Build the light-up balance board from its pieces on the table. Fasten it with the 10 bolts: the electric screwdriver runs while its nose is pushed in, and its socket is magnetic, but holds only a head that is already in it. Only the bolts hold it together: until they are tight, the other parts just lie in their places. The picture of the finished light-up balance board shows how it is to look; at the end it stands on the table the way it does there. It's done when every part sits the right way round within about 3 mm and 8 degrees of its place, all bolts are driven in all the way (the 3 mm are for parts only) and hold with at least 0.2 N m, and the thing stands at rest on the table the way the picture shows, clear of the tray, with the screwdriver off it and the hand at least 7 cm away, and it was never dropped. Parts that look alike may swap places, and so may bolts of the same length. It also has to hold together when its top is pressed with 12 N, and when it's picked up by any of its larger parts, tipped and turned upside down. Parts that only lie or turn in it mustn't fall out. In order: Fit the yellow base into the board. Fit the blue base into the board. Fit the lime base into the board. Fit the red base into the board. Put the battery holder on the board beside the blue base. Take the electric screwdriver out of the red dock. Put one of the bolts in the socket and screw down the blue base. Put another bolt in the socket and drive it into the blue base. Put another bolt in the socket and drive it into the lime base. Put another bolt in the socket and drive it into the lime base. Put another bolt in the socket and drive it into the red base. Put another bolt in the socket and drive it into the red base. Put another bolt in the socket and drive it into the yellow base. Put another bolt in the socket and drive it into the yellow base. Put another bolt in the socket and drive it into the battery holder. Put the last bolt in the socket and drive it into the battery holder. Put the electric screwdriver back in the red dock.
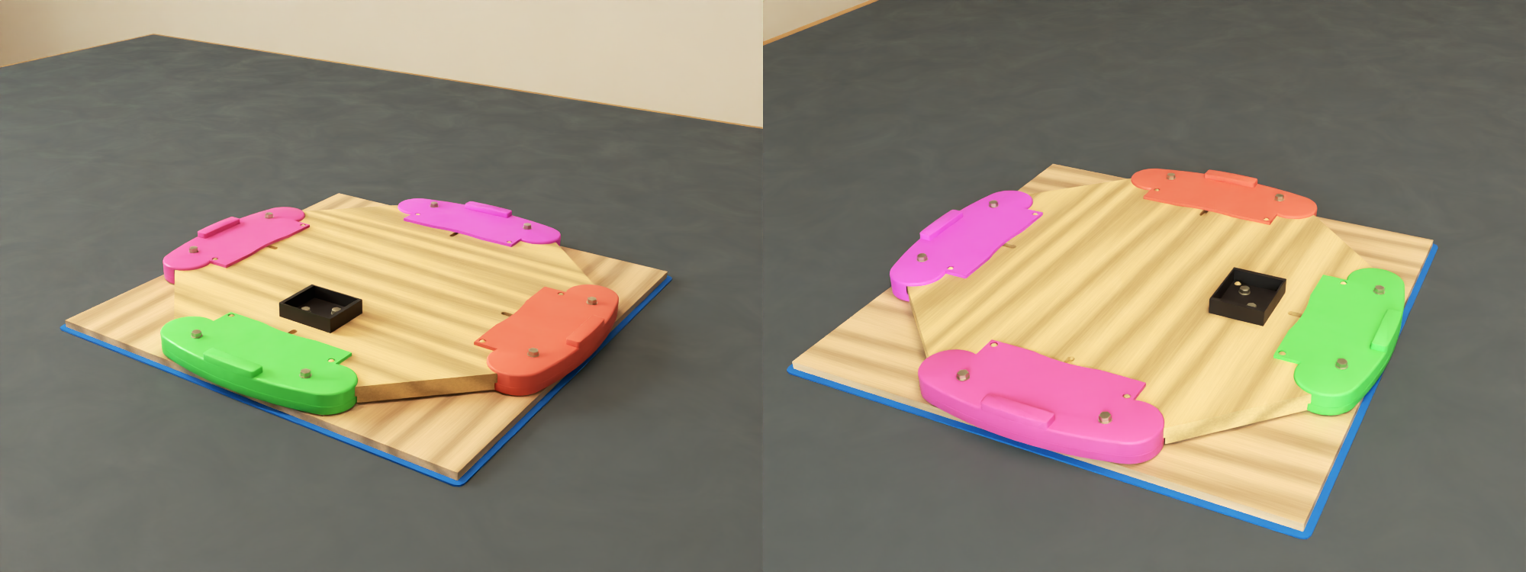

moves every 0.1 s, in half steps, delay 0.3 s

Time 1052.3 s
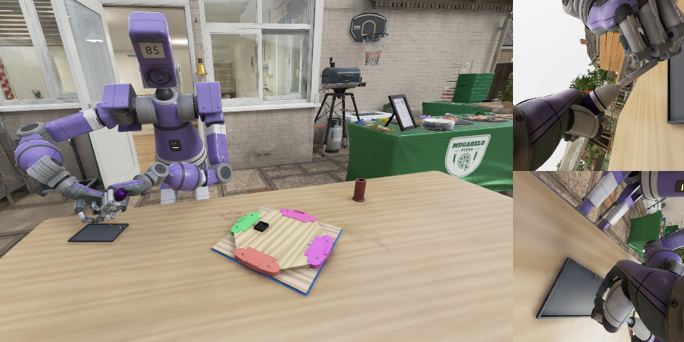C521 R366603415540572443552533579000t518539606i519552608m506544566r490542559e288542474 L394588395512554417569556546000t535436602i520463569m505464568r490467563e457595496

R501500503476520506500 L507502511524480492500m501489491
L504500508514488497500r500489491
R502500501500500500500 L499496502502500501500e504498495
R500500500514486497500 L495494496487512506500
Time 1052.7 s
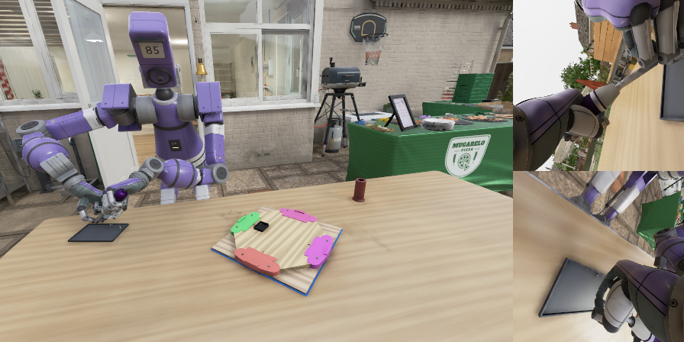C521 R366603414527563427561547564000t518539606i520552607m506544566r490542559e286540478 L396589397526565429563544563000t535436602i520463569m505464568r490467562e450594493

R499498497524476492500 L492492493476522508500
R499498497529472490500e515508471 L490492492471526510500
R500498496529472490500 L488490491471528510500
R500498496529474490500i500497499 L489490489471528510500
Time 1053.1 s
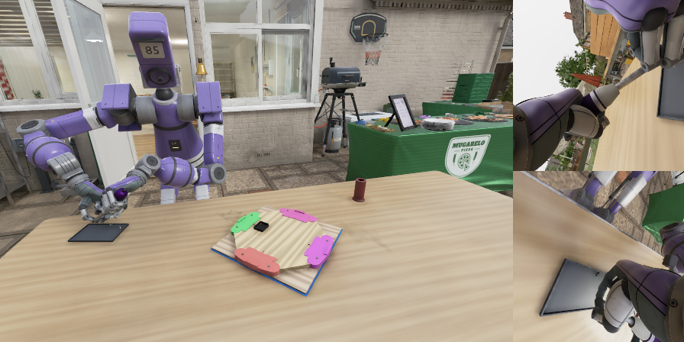C521 R366603415530565430559545567000t517539606i520551607m506544566r490542559e286541476 L395589397524563426565547560000t535436602i520463569m506464568r491468562e453595494

R500498496531474490500 L488488491470528512500
R499500497532472489500 L489490494470528512500m499490491
R499498497525476490500 L493490497476524508500
R501500498515486495500 L496494499487514506500
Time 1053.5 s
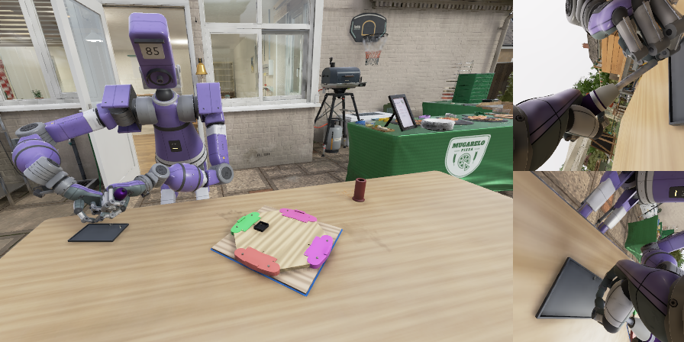C521 R366603415546575453547525585000t517539606i520551607m506544566r490542559e291544470 L393586394505546411571562535000t535436602i520463569m506464568r491468562e459596497

R500500500502498501500t500503499 L500498500499502502500r499489492
R499502502487512506500 L502504505514488497500
R499500504478522509500 L506506507524480492500
R500500504473526509500 L510508508531476492500e506486479
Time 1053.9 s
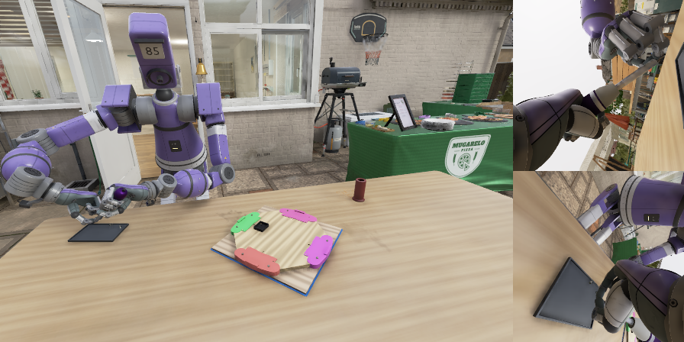C521 R366603415556578471536509593000t517539606i519551608m506544566r490542559e295547465 L391584393491532406570569517000t535436602i520463569m505464568r491468562e459597499

R503500503476522508500 L508506507529478492500i501493489
R503500503481516506500t501502499 L506504507521484495500
R501500503488510504500 L502504505514490497500
R502498501
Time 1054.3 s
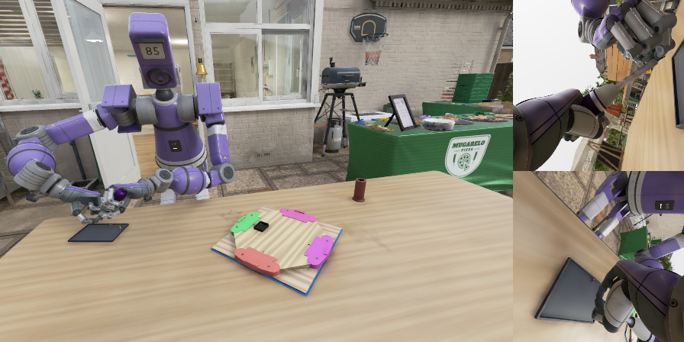C521 R366603415545575451548526584000t517539606i519551608m506544566r490542559e289543472 L393587394506547412570561537000t535436602i520463569m505464568r491467562e459595496

R500500500
R496504500 Lm501490491
R490508503
R488510504
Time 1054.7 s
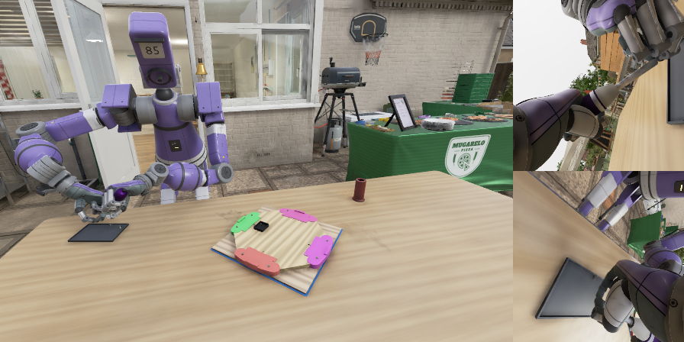C521 R366603415540572443552533579000t518539606i519551608m506544566r490542559e288542473 L394588395512553416569556546000t535436602i520463569m505464568r491467563e458595495

R487512506
R485512505
R488512504t500503499
R490510503
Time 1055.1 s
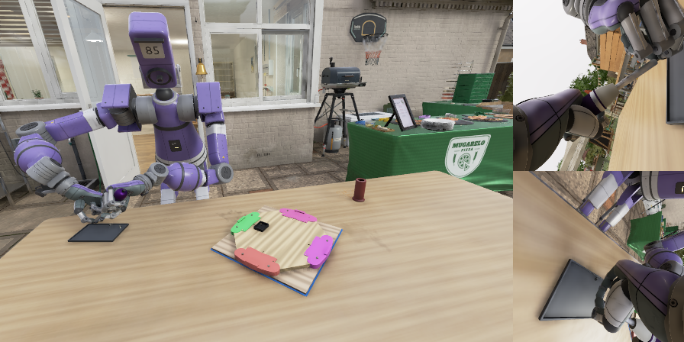C521 R364605416540572443552533579000t518539606i520551607m506544566r490542559e287541475 L394588395512553416569556546000t535436602i520463569m506464568r491467563e458595495

R502498501 Lm500490491
Ri500498499
hold
hold
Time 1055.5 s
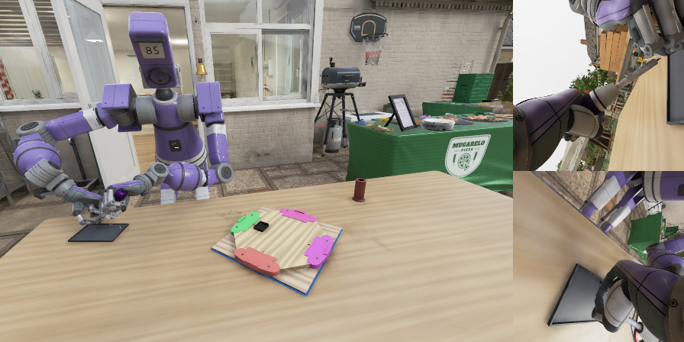C521 R362607416541572443552533579000t518540606i520550607m506544566r490542559e287541476 L394588395512553416569556546000t535436602i520463569m506464568r491467563e458595495

Lm499490491
hold
hold
hold
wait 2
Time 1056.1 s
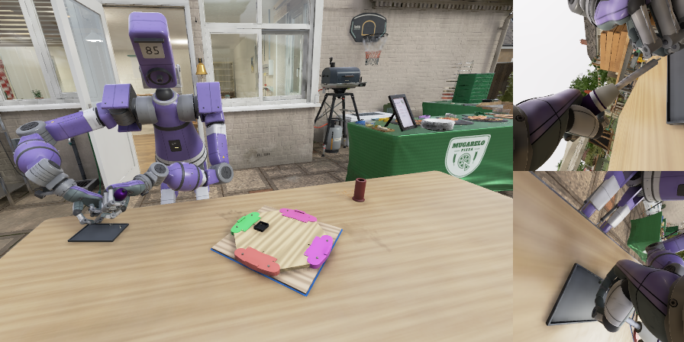C521 R363606416541572443552533579000t517540606i519550607m506544566r490542559e287541475 L394588395512553416569556546000t535436602i520463569m505464568r491467563e458595495

R498500499
R496502500 Lr498489491
R493506502
R492506504
R492506504 Lm501489491r499489491
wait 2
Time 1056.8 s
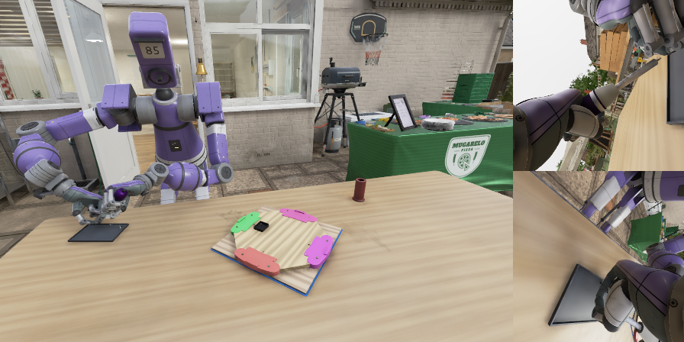C521 R362607416541572443552533579000t517540606i519550607m506544566r490542559e287541476 L394588395512553416569556546000t535436602i520463569m505464568r490467562e458595495

hold
hold
hold
hold
Lr500489491
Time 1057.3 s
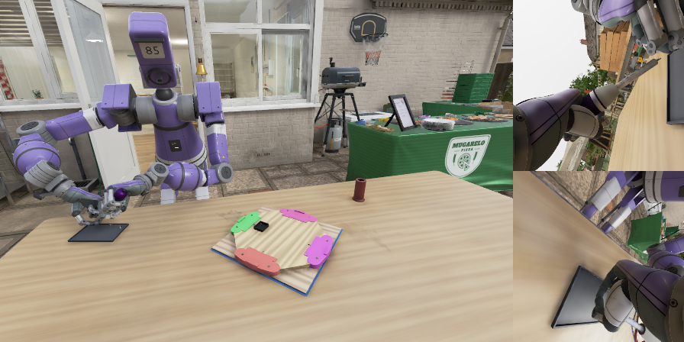C521 R361607417541572443552533579000t517540606i519550607m506544566r490542559e286541476 L394588395512553416569556546000t535436602i520463569m506464568r490468562e458595495

hold
Li501492489m500490490
hold
hold
hold
Lm499489491
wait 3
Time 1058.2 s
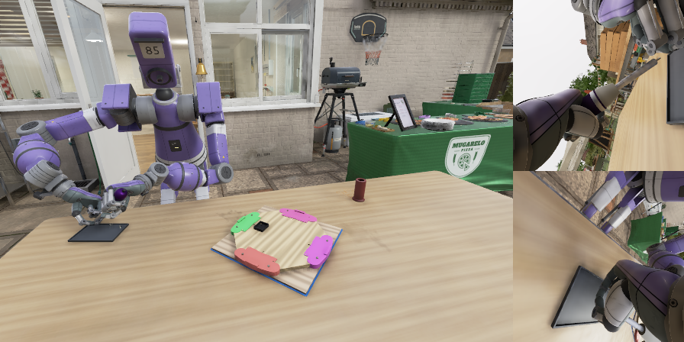C521 R361607417541572443552533579000t517540606i519550607m506544566r490542559e286541476 L394588395512553416569556546000t535436602i520463569m505464568r491468562e458595495

Lr499489492
hold
hold
hold
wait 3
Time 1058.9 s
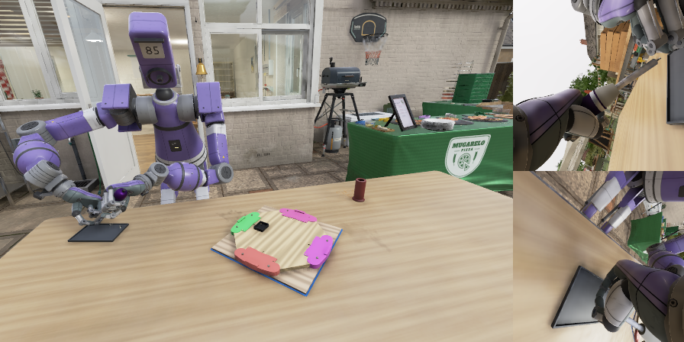C521 R361607417541572443552533579000t517540606i519550607m506544566r490542559e286541476 L394588395512553416569556546000t535436602i520463569m505464568r491467563e458595495

Lm500490490
hold
Lr498489491
hold
hold
Lm501490491r499489491
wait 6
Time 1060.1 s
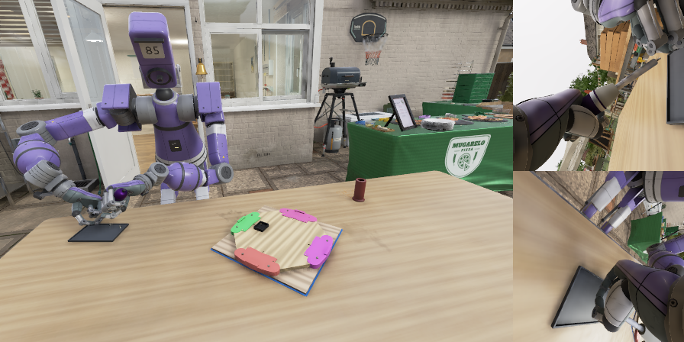C521 R361607417541572443552533579000t517540606i519550607m506544566r490542559e286541476 L394588395512553416569556546000t535436602i520463569m506464568r491467562e458595495

hold
Lm500489491
Lr500489491
hold
Lm499490491
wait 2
L503496499r499489491
L510492497
L520484497
L536476496503500499500
L555474497504498495500
L577476501505498491500
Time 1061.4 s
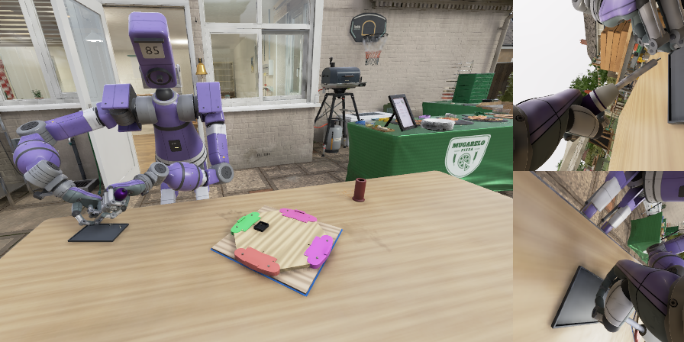C521 R361607417541572443552533579000t517540606i519550607m506544566r490542559e286541476 L395587394512553416569556546000t535436602i520463569m505464568r491467562e460594494

L593482507507496488500i501493489
L603482511509496486500m500490491
L605486512510496485500e596460506
L608486508511496483500
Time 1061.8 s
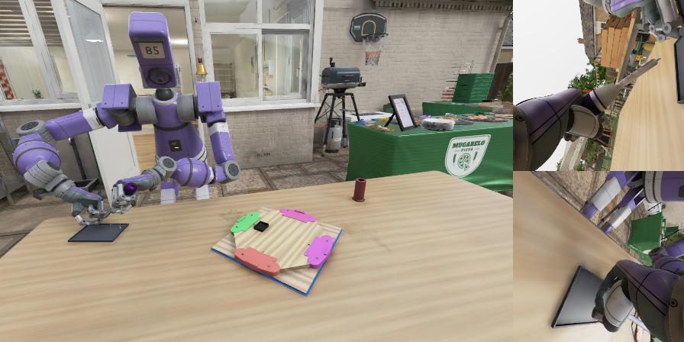C521 R361607417541572443552533579000t517540606i519550607m506544566r490542559e286541476 L408582394515554418571552548000t535436602i520463569m505464568r491467562e473590493

L608488508511494483500
L608486508510494485500
L607486510510496485500
L605484510510496485500
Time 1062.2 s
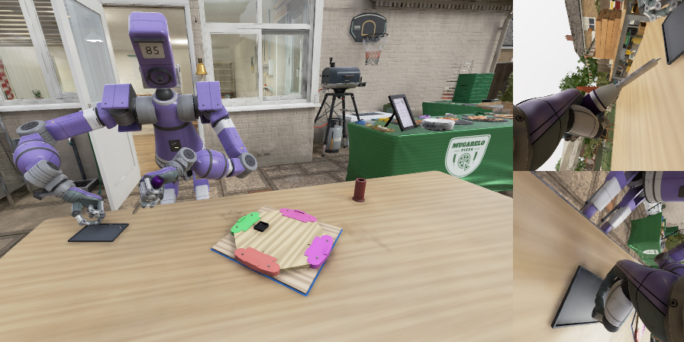C521 R361607417541572443552533579000t517540606i519550607m506544566r490542559e286541476 L430579397524557422575540552000t535436602i520463569m505464568r491467562e492582495

L605484510510496485500r498489491e573434527
L606482508510496485500m501490491
L608484508509494482500
L605484510506494483500
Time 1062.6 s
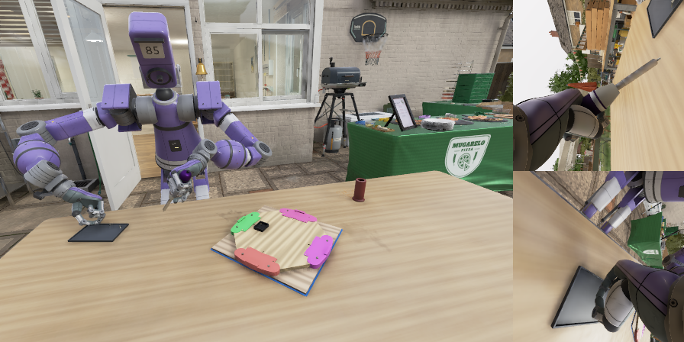C521 R361607417541572443552533579000t517540606i519550607m506544566r490542559e286541476 L452577399533558426577528557000t535436602i520463569m505464568r491467562e507570501

L602486513504494484500
L606482514498494482500
L604486513494494483500r499489492
L603488511492494482500m500490491
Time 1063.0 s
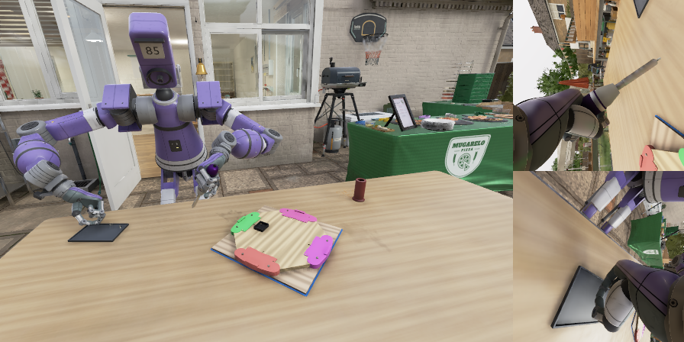C521 R361607417541572443552533579000t517540606i519550607m506544566r490542559e286541476 L475574402543557430578516561000t535436602i520463569m506464568r490468562e518557510

L605490512490494481500
L608488513488496481500
L612488514488496481500
L609490517488494481500m499490491
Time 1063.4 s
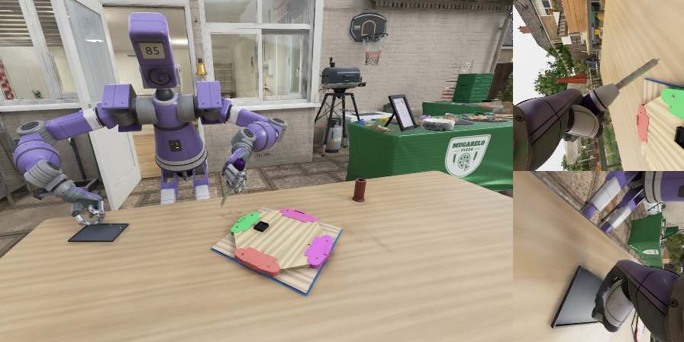C521 R361607417541572443552533579000t517540606i519550607m506544566r490542559e286541476 L497570404553547429577509563000t535436602i520463569m506464568r490467562e524548521

L605492516490494481500
L608490515488494481500r500489491
L610486514488494481500
L608488513488494481500
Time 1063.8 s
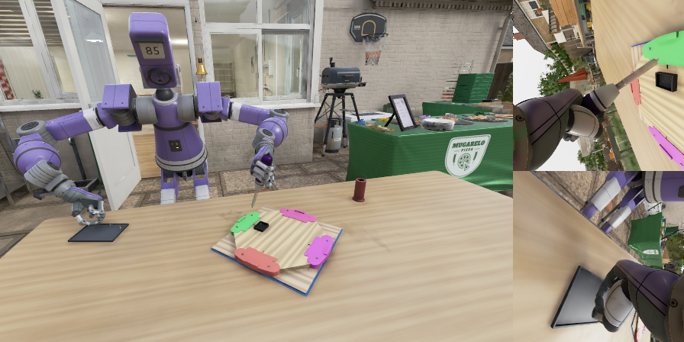C521 R361607417541572443552533579000t517540606i519550607m506544566r490542559e286541476 L520568407561532428576504565000t535436602i520463569m505464568r490467562e526540530

L602488513490494481500
L592494511491494484500
L569502509492494486500r499489492
L543516505495496492500
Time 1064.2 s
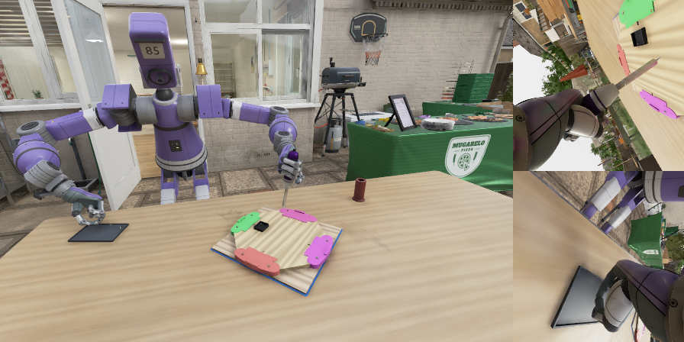C521 R361607417541572443552533579000t517540606i519550607m506544566r490542559e286541476 L543565410567517428573499568000t535436602i520463569m505464568r491467562e526542534

L519522501
L507518498m500490491
L501510498
L498506499
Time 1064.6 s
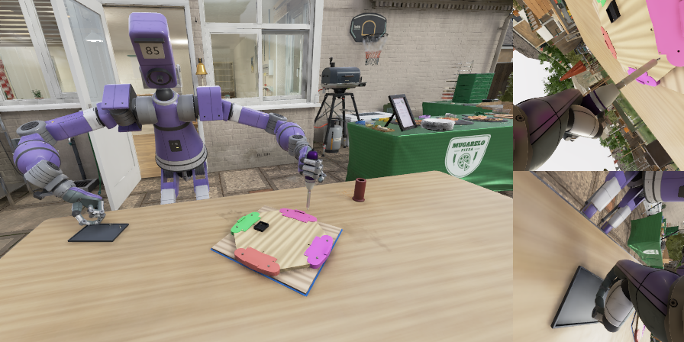C521 R361607417541572444552533579000t517540606i519550607m506544566r490542559e286541476 L555566412570507429571496570000t535436602i520463569m505464568r491467562e523550534

L497504501
hold
hold
hold
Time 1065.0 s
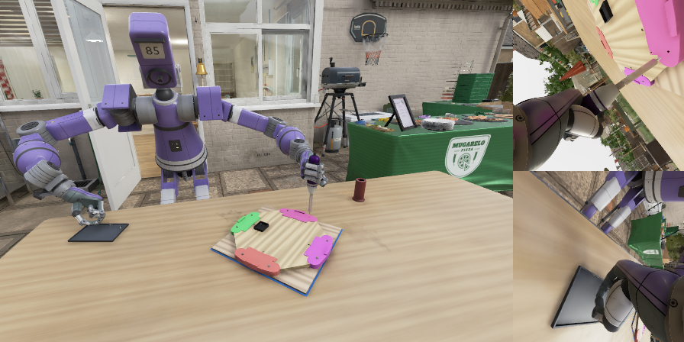C521 R361607417541572443552533579000t517540606i519550607m506544566r490542559e286541476 L556569412570507429571496570000t535436602i520463569m505464568r491467562e523552534

hold
hold
hold
hold
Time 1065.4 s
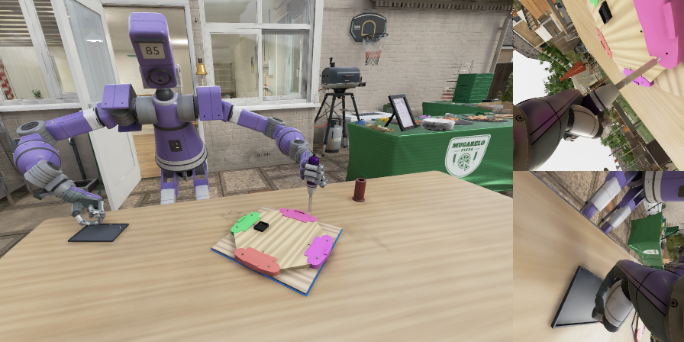C521 R361607417541572443552533579000t517540606i519550607m506544566r490542559e286541476 L556569412570507429571496570000t535436602i520463569m505464568r491467562e523552534

hold
hold
hold
Lr498489492
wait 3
Lm501490491
hold
Lr499489491
hold
hold
Lm500490491r500489492
hold
hold
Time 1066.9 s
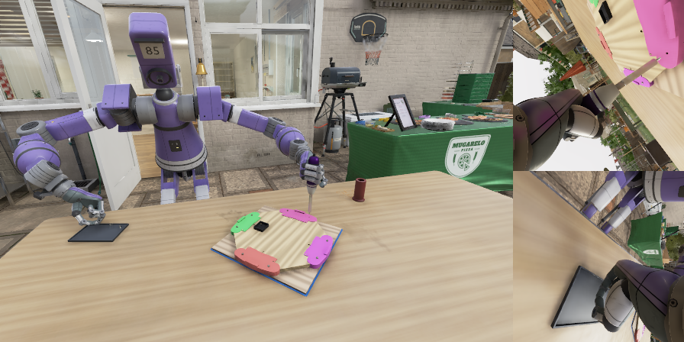C521 R361607417541572443552533579000t517540606i519550607m506544566r490542559e286541476 L556569412570507429571496570000t535436602i520463569m506464568r491467562e523552534

hold
Lm499490491
hold
Lr499489492
hold
L500502500
L500506500
L499510502
L501510503
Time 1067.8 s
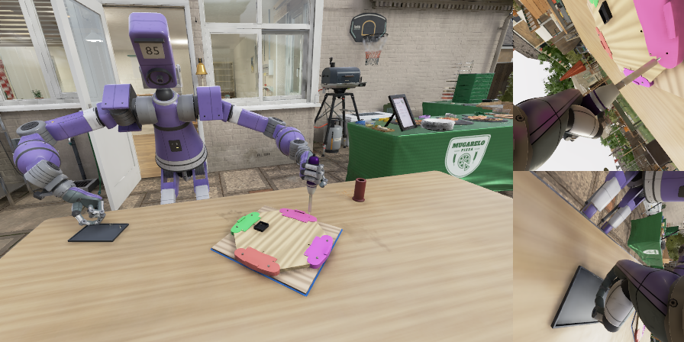C521 R361607417541572443552533579000t517540606i519550607m506544566r490542559e286541476 L556569412570507429571496570000t535436602i520463569m505464568r491467562e522552534

L502510501
L500506500
L500504500
L500502500
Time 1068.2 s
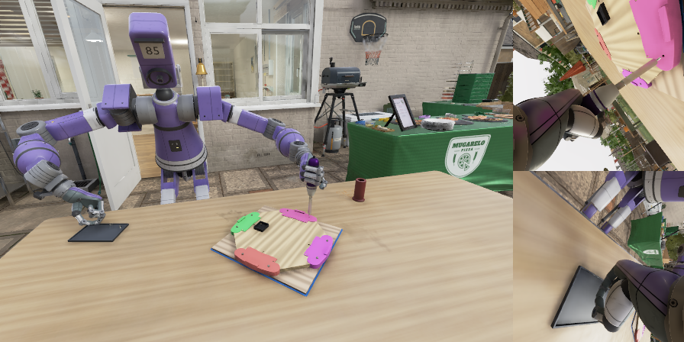C521 R361607417541572443552533579000t517540606i519550607m506544566r490542559e286541476 L556571412570507429571496570000t535436602i520463569m505464568r491467562e522554534

L500504500r498489492
L498504499
L498506499
hold
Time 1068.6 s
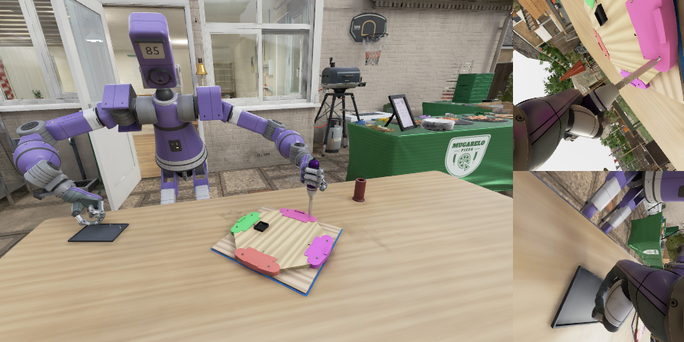C521 R361607417541572443552533579000t517540606i519550607m506544566r490542559e286541476 L556572412570507429571496570000t535436602i520463569m505464568r491467562e521555534

hold
Lm501489491
Lr500489491
hold
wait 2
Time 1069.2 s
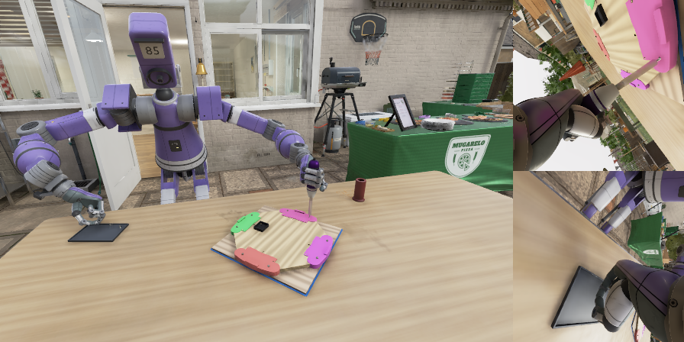C521 R361607417541572443552533579000t517540606i519550607m506544566r490542559e286541476 L556572412570508429571496570000t535436602i520463569m506464568r490467562e522555533

hold
hold
hold
hold
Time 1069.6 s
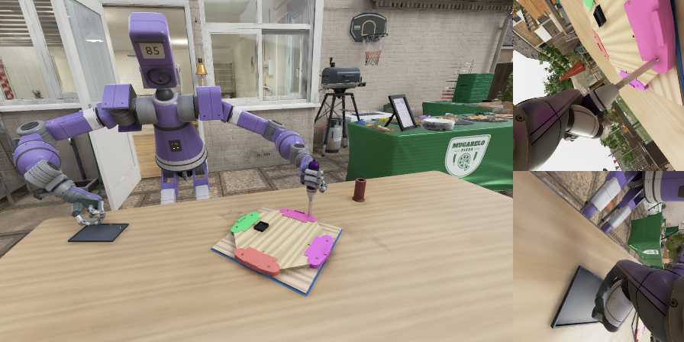C521 R361607417541572443552533579000t517540606i519550607m506544566r490542559e286541476 L556573412570507429571496570000t535436602i520463569m506464568r491467562e521556533

Lm499490491
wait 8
L500504500
L500510500
L500518500
L499522502
L500518500500500500500r499489492
